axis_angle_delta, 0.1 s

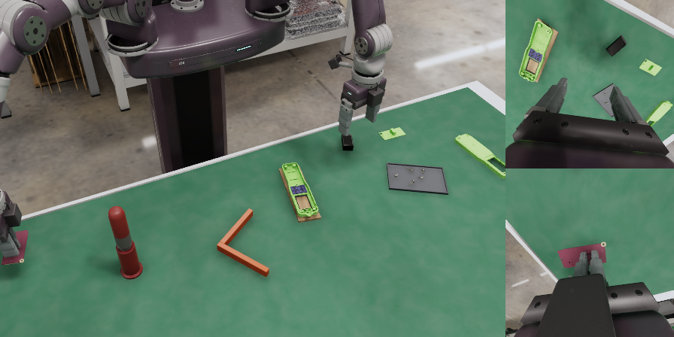R 382 -582 837, 1 2 -100, 97 -26 0, 9. L 423 243 920, 0 1 -100, -17 99 1, 80. Base. Camera 1167 -411 1682, -64 32 -69, 44 90 1

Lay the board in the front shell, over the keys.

right position: 0.0 0.5 0.3; rotation: -0.99 0.10 0.03 0.3; gripper: 0.7
left position: 0.0 0.5 -0.1; rotation: -0.99 0.00 0.12 0.3
base: 0.0 3.7 0.0
